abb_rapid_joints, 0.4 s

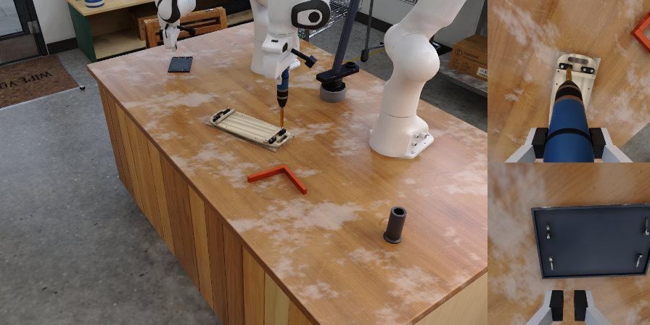R joints -4 17 -35 148 26 24 -27, 361 -650 67, -5 5 -100, 59 81 1, 10. L joints 31 -22 11 157 5 47 -23, 342 116 235, -1 3 -100, 87 49 0, 36. Camera 1173 1179 917, -43 -67 -60, -84 55 -2
T_ROB_R: MoveAbsJ [-3.8,17.0,-35.3,148.4,26.3,24.1,-27.2], vmax, fine, tool0;
T_ROB_R: g_MoveTo 9.6;
T_ROB_L: MoveAbsJ [30.7,-21.9,10.8,156.5,5.0,46.6,-22.7], vmax, fine, tool0;
T_ROB_L: g_MoveTo 36.3;

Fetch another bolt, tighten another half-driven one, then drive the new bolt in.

T_ROB_R: MoveAbsJ [-14.8,22.0,-23.9,148.0,39.6,13.6,-42.2], vmax, fine, tool0;
T_ROB_R: g_MoveTo 9.8;
T_ROB_L: MoveAbsJ [30.7,-22.0,10.9,156.4,4.9,46.9,-22.6], vmax, fine, tool0;
T_ROB_L: g_MoveTo 0.0;
